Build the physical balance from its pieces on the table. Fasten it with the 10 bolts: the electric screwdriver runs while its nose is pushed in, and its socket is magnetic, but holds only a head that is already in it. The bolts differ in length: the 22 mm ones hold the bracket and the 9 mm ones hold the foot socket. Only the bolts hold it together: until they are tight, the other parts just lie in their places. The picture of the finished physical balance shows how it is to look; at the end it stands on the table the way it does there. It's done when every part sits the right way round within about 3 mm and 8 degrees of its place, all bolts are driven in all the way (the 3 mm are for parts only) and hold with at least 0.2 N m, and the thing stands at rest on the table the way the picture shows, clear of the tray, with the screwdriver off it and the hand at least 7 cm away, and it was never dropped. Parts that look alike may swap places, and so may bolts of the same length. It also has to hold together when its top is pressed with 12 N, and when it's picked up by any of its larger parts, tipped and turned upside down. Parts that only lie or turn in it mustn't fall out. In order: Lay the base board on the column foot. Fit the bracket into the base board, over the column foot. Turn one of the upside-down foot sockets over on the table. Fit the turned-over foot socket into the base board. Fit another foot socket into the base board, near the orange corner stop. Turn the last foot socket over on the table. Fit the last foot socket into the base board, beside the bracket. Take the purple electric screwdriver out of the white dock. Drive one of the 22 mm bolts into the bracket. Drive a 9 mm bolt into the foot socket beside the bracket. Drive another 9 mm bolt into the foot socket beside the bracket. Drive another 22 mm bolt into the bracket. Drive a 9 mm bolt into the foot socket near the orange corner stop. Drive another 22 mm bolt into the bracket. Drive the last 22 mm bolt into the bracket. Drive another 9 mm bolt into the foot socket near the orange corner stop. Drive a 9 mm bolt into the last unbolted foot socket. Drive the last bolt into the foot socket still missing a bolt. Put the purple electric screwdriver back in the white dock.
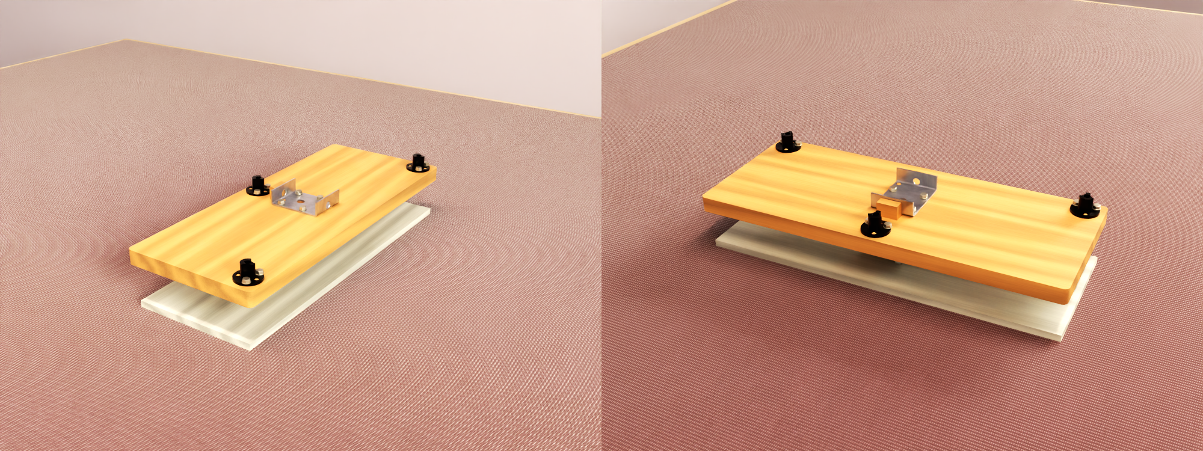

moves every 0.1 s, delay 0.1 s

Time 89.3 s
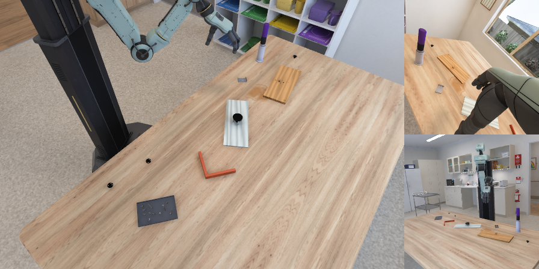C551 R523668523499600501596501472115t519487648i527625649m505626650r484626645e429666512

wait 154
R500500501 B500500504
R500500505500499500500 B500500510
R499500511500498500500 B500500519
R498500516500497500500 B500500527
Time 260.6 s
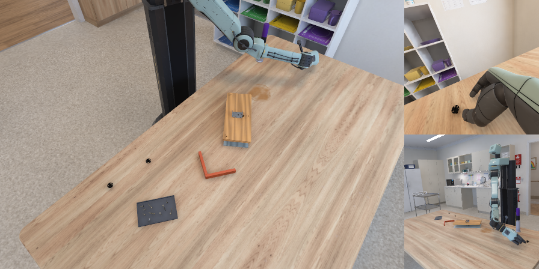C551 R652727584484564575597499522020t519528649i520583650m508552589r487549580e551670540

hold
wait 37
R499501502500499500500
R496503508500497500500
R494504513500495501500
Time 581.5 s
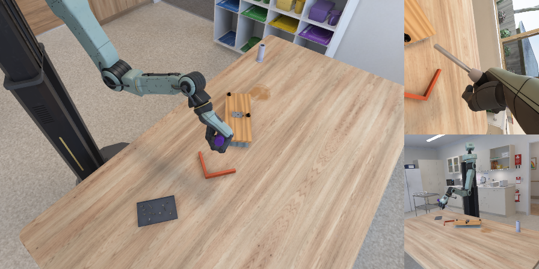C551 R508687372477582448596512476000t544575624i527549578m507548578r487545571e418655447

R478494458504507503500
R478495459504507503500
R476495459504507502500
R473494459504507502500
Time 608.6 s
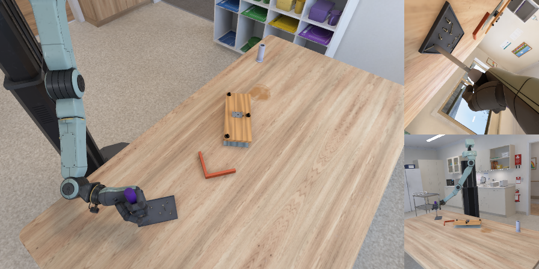C551 R455697320561503421579502561000t544575624i527549578m507548578r487545571e387638414

R512497517491490507500
R515497519489489508500m500508493
R516499520489489509500
R515500519490489510500
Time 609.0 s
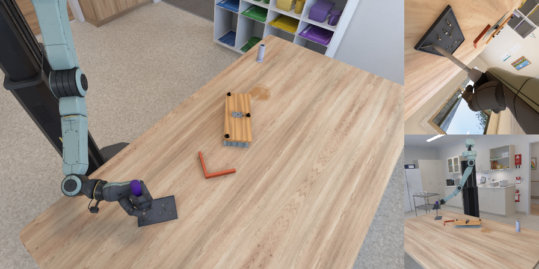C551 R460696328572499430569519570000t544575624i527549578m507548578r487545571e388641419

R514502519490489511500
R514504519490489511500
R514507519491489511500
R514509518492489512500m499508493
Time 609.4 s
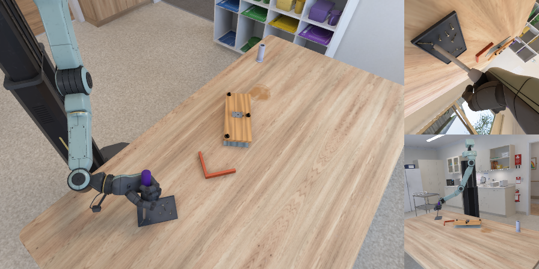C551 R467698337582500443552541575000t544575624i527549578m507548578r487545571e390643424

R512510517492490513500
R511511517492490513500
R511513517492491514500
R511513517492491514500
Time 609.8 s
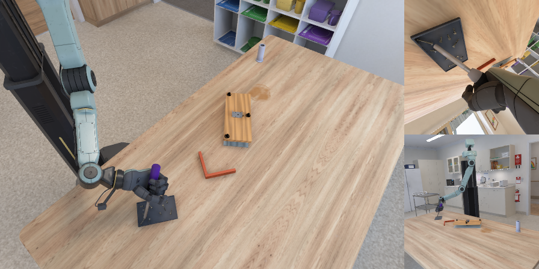C551 R473703346589509456530559575000t544575624i527549578m507548578r487545571e392644428

R510514517493491515500
R508515515493492515500r499507494
R507516514493493515500
R507519513494493516500m500508494
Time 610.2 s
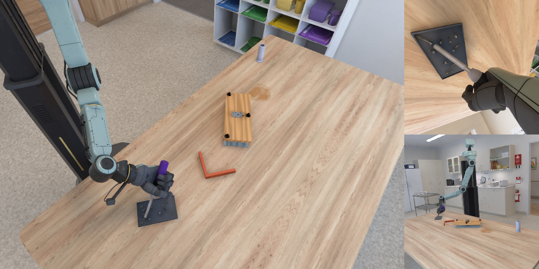C551 R477711353591524466507572569000t544575624i527549578m507548578r486545571e395645431

R506520512494493516500
R505521510494494517500m501508494
R503520509494495516500
R502510505497497509500
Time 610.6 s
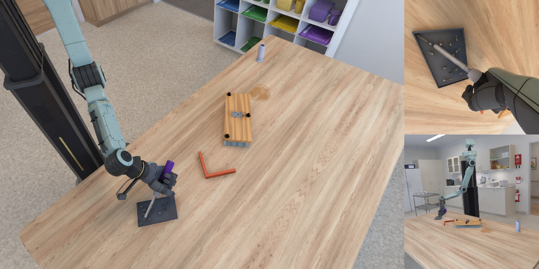C551 R479721359586542471483578560000t544575624i527549578m507548578r486545571e399645433

R500502503
Rr500508494
R499500500500500502500
Rm500508493
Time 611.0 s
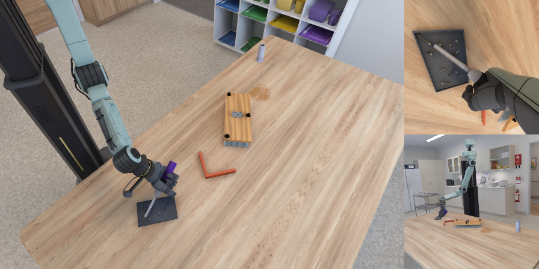C551 R479723360585545472478578559000t544575624i527549578m507548578r487545571e400645433

hold
R500499501
hold
hold
hold
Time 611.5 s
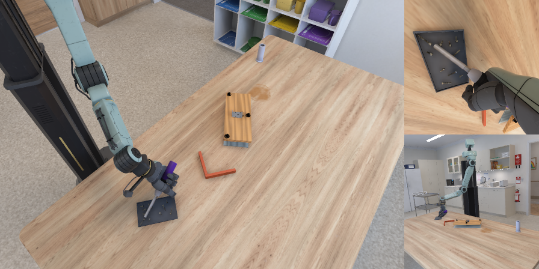C551 R479723360584546472477578558000t544575624i527549578m507548578r487545571e400645433

hold
Rm499508493
hold
Rr499507494
hold
hold
hold
hold
Rm500508494
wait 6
Rm501508493
hold
hold
hold
hold
Rm500508494
Rr499508495
hold
hold
hold
hold
Rm499508493
hold
hold
hold
Rr499507494
hold
hold
R501500498500501501500
R503502494500503501500m500508493
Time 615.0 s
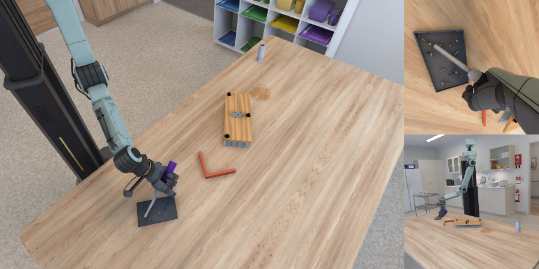C551 R479723360584546472477578558000t544575624i527549578m507548578r486545571e400645433

R503503493500504501500
R502503493500504501500
R500502494m501508494
R499501495
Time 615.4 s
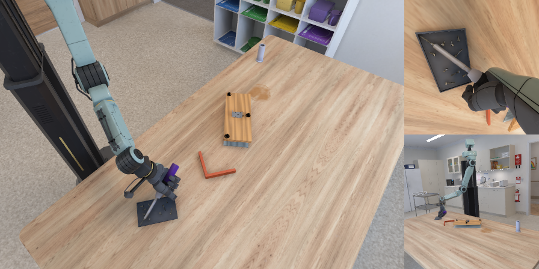C551 R480724356582547467479578559000t544575624i527549578m507548578r486545571e402644431

R497500495
R496500495501500499500
R497498495499502496500
R498495495495505491500
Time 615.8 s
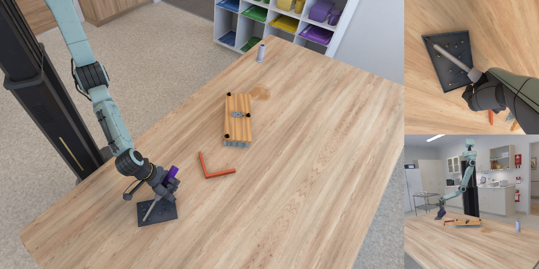C551 R480724354582546466480579558000t544575624i527549578m507548578r486545571e401644430

R498493495492507487500
R497492495491507486500m500508493
R497492495491507486500
R497492495491507486500r500507494
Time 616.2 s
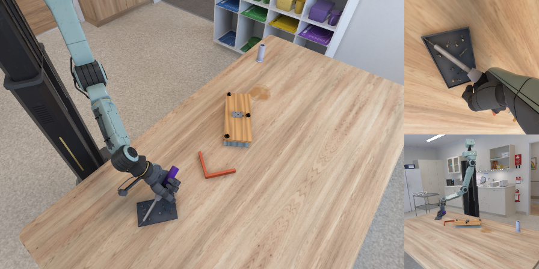C551 R480721352584527452500587550000t544575624i527549578m507548578r486545571e396648439

R496492495491507486500
R495492496491507486500
R495492497491507486500
R495492497491507486500
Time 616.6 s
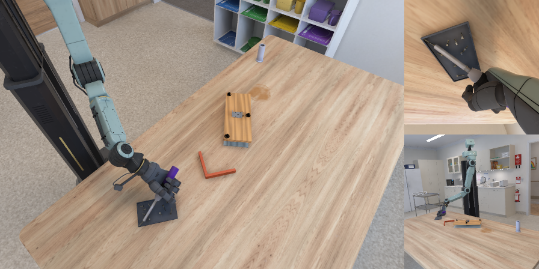C551 R479716350580504440523590537000t544575624i527549578m507548578r487545571e391650447

R494493497491506487500
R494494498492505489500
R494495498493505489500
R494495498493505490500m499508494
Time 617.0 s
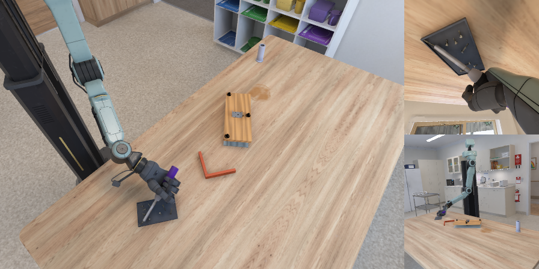C551 R477712349572483433541588522000t544575624i527549578m507548578r487545571e390651450

R494496498493505491500
R495496498493505491500
R495496498493505491500
R494496498494504491500
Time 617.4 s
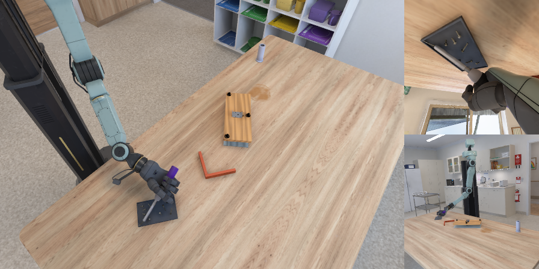C551 R475709348563467430555583510000t544575624i527549578m507548578r487545571e391651450

R494495497495504492500i501506491
R495494497
R496494496498500499500m500508493
R496494496
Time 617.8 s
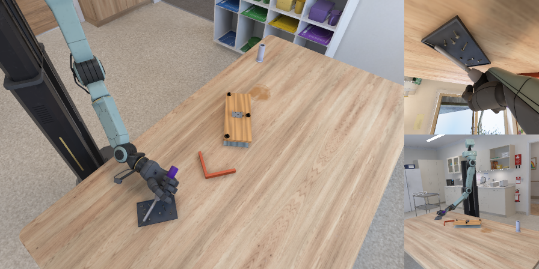C551 R473707348555458428562578503000t544575624i527549578m507548578r487545571e391651449

R497494496
R499496498
R501499501499498502500m501508494r499508495
R504500502502496505500
